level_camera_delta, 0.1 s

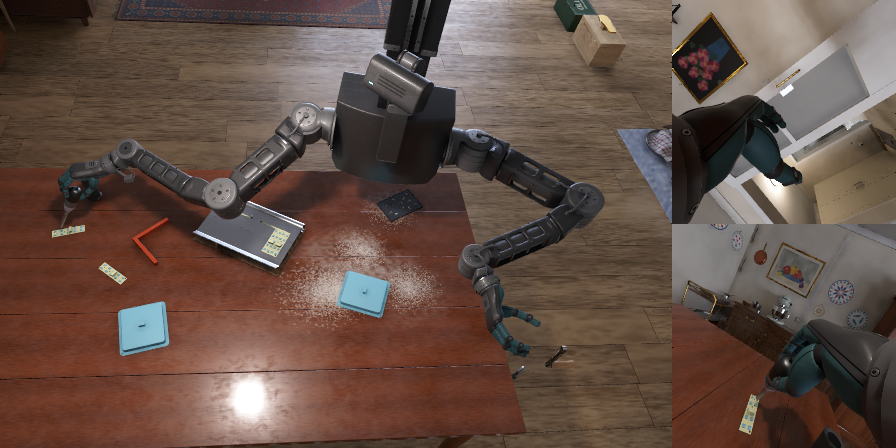R -710 1244 988, -49 82 -29, -80 -56 -22, 27, tips 15 27 124, 21 68 125, 4 70 124, -12 66 122. L 546 1071 488, 83 0 -55, 55 0 83, 75, tips 15 -2 125, 21 -92 126, 4 -92 125, -12 -92 122. Base. Camera 1419, 6 80 59, 100 -8 0

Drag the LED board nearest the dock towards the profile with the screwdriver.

R500501500500500500485t503534486i499476492m501489496r500501500 L500500500500500500501t500500500i500500500m500500500r500500500 B500500500
